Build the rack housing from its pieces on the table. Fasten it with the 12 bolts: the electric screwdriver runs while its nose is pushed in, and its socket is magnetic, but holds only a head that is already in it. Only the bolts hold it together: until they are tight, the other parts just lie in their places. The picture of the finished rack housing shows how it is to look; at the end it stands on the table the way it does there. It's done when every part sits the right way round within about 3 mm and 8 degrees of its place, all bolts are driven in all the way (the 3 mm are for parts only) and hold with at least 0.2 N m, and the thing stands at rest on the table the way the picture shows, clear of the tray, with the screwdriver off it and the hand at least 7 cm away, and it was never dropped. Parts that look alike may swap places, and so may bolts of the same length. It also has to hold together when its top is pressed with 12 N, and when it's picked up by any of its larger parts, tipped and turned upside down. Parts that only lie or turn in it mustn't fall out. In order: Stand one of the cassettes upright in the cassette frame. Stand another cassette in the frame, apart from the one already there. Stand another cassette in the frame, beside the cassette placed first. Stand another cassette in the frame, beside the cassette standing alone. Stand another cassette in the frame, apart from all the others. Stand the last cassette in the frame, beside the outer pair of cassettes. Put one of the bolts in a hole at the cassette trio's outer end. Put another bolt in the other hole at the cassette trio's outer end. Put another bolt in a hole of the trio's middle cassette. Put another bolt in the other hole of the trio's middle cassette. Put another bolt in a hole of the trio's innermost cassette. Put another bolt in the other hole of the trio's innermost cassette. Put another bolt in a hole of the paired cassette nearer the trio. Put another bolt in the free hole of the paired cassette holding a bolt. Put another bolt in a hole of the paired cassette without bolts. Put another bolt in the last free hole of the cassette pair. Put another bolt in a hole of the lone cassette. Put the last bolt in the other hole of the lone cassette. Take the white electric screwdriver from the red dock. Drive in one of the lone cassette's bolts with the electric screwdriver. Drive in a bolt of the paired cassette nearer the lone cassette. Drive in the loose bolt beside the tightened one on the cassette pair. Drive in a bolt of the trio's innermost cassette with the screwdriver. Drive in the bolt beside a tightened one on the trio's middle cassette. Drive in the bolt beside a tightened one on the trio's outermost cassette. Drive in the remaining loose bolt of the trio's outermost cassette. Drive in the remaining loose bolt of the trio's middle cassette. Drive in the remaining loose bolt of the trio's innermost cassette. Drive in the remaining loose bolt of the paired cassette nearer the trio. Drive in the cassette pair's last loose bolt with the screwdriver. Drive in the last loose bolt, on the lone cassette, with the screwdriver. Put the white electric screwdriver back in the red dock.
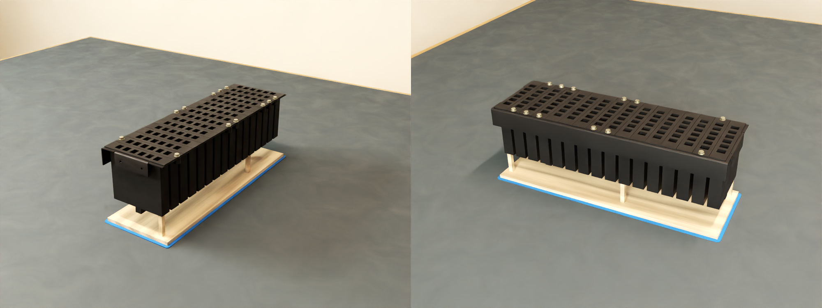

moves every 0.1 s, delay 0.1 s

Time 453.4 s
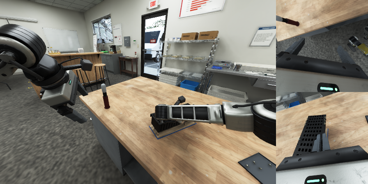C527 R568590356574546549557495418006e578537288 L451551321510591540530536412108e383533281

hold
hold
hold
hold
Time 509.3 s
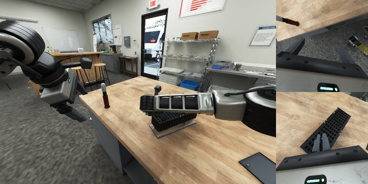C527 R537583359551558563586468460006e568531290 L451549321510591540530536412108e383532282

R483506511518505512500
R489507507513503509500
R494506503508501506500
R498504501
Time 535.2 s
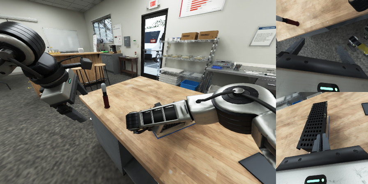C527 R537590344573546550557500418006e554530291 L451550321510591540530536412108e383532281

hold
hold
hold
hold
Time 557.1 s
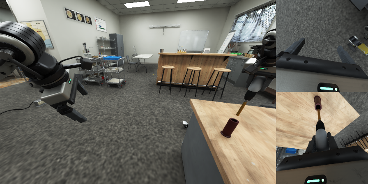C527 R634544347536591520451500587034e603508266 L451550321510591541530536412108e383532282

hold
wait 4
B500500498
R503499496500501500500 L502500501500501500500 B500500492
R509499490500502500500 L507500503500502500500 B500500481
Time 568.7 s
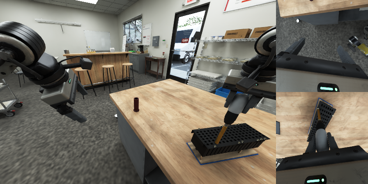C527 R586551317517597516430500571034e614504247 L451550321510591541531536412108e383532282

R498504499
R499503499
R500503499
R500502499
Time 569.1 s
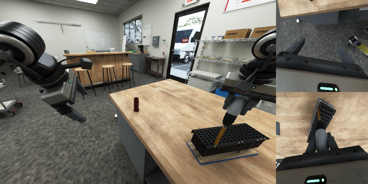C527 R585553317517597516430500571034e614504247 L451550321510591541531536412108e383532282

R499502499
R499503500
R499503500
hold
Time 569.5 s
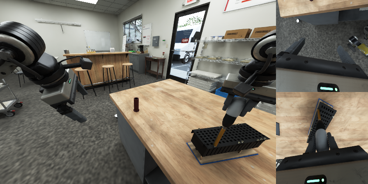C527 R585554317517597516430500571034e614505247 L451550321510591541531536412108e383532282

R500504499
hold
hold
R499504500
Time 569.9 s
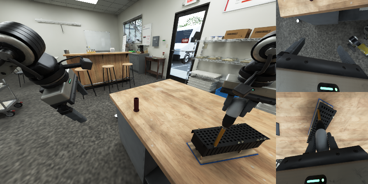C527 R585554317517597517430500571034e615505247 L451550321510591541531536412108e383532282

hold
hold
R499503500
hold
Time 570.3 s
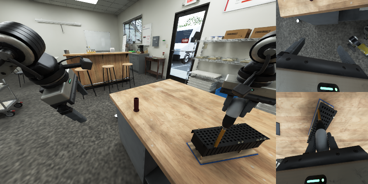C527 R585554317518597516430501571034e614505247 L451550321510591541531536412108e383532282

hold
R499502499
R497502498501500500500
R495502497502500499500
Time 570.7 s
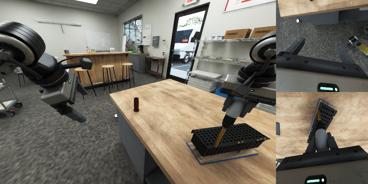C527 R585554317518597516430501571034e614505247 L451550321510591541531536412108e383532282

R493502495503500497500
R492502493505500496500
R491502492506500495500
R491503492506500494500
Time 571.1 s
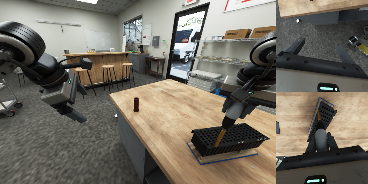C527 R583554315523595521430501571034e614504246 L451550321510591541531536412108e383532282

R492504493505500495500
R495506495504500497500
R498507498502500499500
R499507500
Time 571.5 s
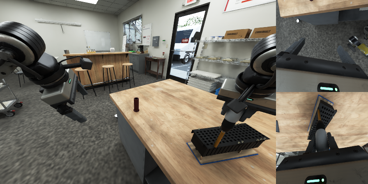C527 R580554312531591529430501571034e614502245 L451550321510591541531536412108e383532282

R500508501
hold
hold
R500508500
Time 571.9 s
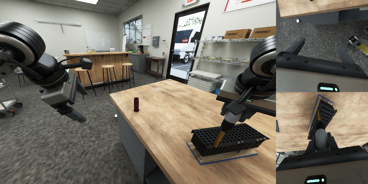C527 R579554311531590529430501571034e614502245 L451550321510591541531536412108e383532282

hold
hold
R501508501
hold
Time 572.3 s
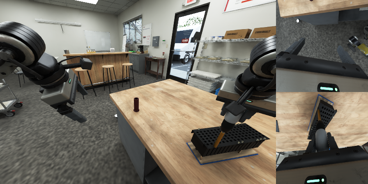C527 R579554311531590529430501571034e614502245 L451550321510591541531536412108e383532282

R501508501
hold
R501508500
hold
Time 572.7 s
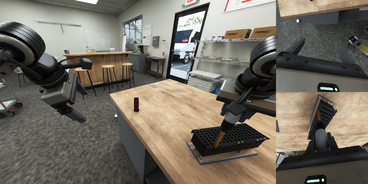C527 R579554311531590529430501571034e614502245 L451550321510591541531536412108e383532282

hold
R500508500
hold
R501508500
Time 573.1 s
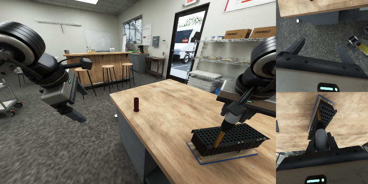C527 R579555311531590529430501571034e614502245 L451550321510591541531536412108e383532282

R501508501
hold
hold
hold
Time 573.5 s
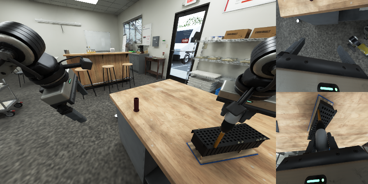C527 R579555311531590529430501571034e614502245 L451550321510591541531536412108e383532282

hold
hold
R500508501
hold
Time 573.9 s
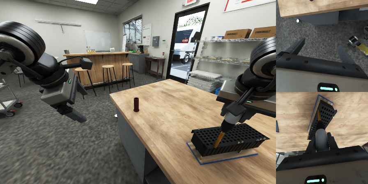C527 R579555311531590529429501571034e614502245 L451550321510591541531536412108e383532282

hold
hold
hold
hold
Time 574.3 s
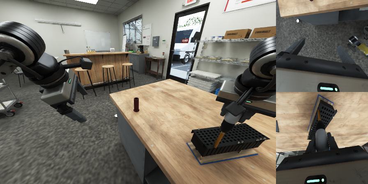C527 R579555311531590529430501571034e614502245 L451550321510591541531536412108e383532282

hold
hold
hold
hold
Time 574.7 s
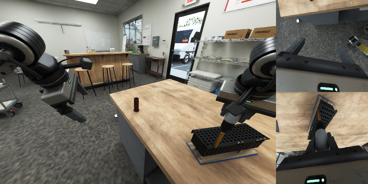C527 R579555311531590529430501571034e614502245 L451550321510591541531536412108e383532282

hold
hold
hold
hold
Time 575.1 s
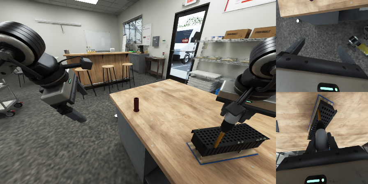C527 R579555311531590529430501571034e614502245 L451550321510591541531536412108e383532282

hold
hold
hold
hold
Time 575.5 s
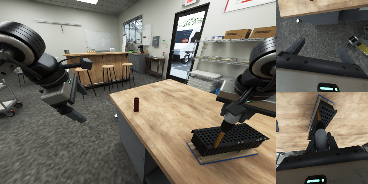C527 R579555311531590529430501571034e614502245 L451550321510591541531536412108e383532282

hold
hold
hold
hold
hold
